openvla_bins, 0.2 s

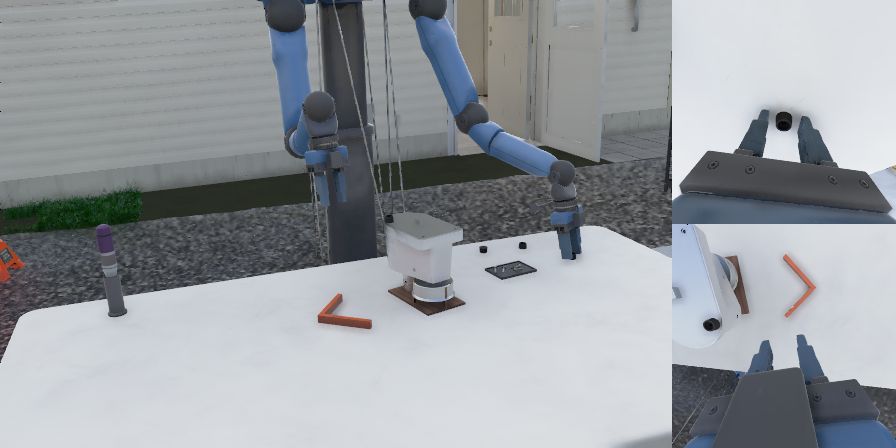R -7 -60 1663, 15 97 17, -85 21 -49, 36. L 657 78 1916, 19 97 18, 71 -26 65, 42. Base. Camera 1480, -6 -95 -31

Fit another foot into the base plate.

128 128 128 128 128 128 99 128 128 128 128 128 128 5 128 128 128
